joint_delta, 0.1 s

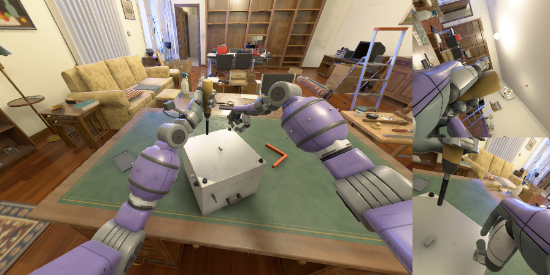R joints 90 20 -42 70 67 -71 -9, 655 -44 248, -1 21 -98, 74 66 13, 2, tips 18 35 107, 18 59 108, 7 43 74, -10 40 66. L joints 55 8 -15 102 44 -24 83, 633 16 414, 32 -88 36, -94 -33 3, 0, tips 66 -96 79, 21 -31 78, 5 -27 63, -11 -27 54. Torso joints 432. Base. Head 7 38. Camera 172 11 567, 79 10 -61, 13 -99 0

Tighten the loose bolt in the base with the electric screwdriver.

R499503501503501499500499t500500500i501500501m500500500r500500500 L500496502503492494502500t499500501i501499494m500498498r500498497 B514525500
